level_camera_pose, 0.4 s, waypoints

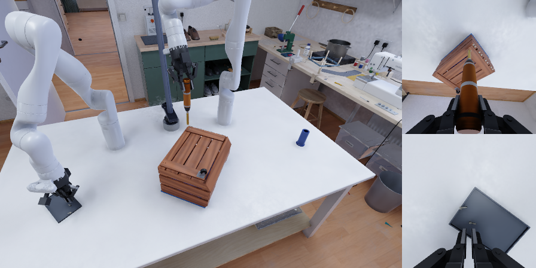R -517 754 484, -1 100 0, -100 -1 5, 8. L -49 407 802, 23 88 -42, 88 0 48, 31. Camera 807, 2 64 77, 100 -3 0
R371688371499600500400499505008 L488602450523588458588500548031

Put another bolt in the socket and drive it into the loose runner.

R369689370500600500414500450009 L488601450523588458588500548001
